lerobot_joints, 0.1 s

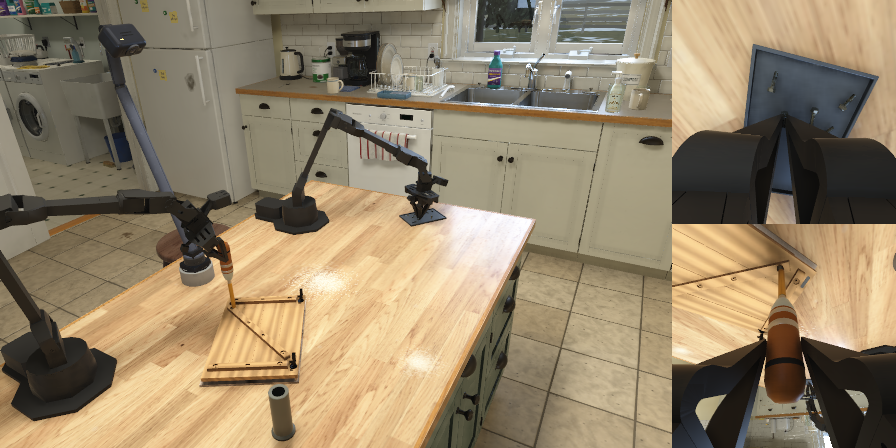R joints 64 -9 111 0 47 0, 239 -104 196, 22 46 -86, -90 44 0, 31. L joints -27 27 94 0 60 34, 456 675 15, 0 0 -100, -88 48 0, 2. Camera 1051 -849 784, -48 76 -44, 86 51 -5
{"right_j1.pos": 63.9, "right_j2.pos": -9.4, "right_j3.pos": 111.4, "right_j4.pos": 0.2, "right_j5.pos": 47.4, "right_j6.pos": -0.1, "right_grip.pos": 47, "left_j1.pos": -27.4, "left_j2.pos": 26.5, "left_j3.pos": 93.8, "left_j4.pos": 0.2, "left_j5.pos": 59.7, "left_j6.pos": 33.6, "left_grip.pos": 3}

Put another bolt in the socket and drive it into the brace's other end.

{"right_j1.pos": 63.7, "right_j2.pos": -9.4, "right_j3.pos": 111.3, "right_j4.pos": 0.4, "right_j5.pos": 47.6, "right_j6.pos": -0.1, "right_grip.pos": 40, "left_j1.pos": -27.4, "left_j2.pos": 26.5, "left_j3.pos": 93.8, "left_j4.pos": 0.2, "left_j5.pos": 59.7, "left_j6.pos": 33.6, "left_grip.pos": 1}
